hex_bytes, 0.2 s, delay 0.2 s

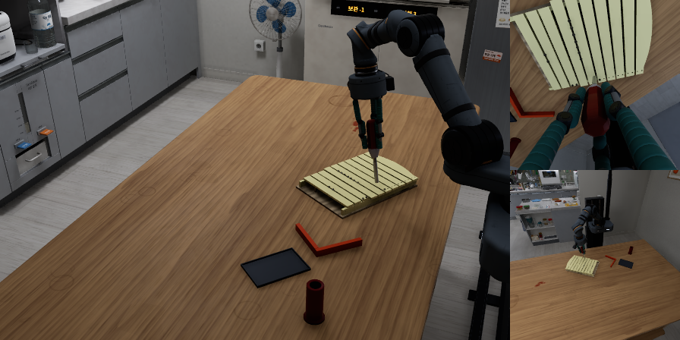R 324 776 1527, 13 97 -19, 44 11 89, 32. Base. Camera 945, -1 49 87, 100 2 0

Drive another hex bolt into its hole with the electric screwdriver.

85C7C68107798E4803D87800800800
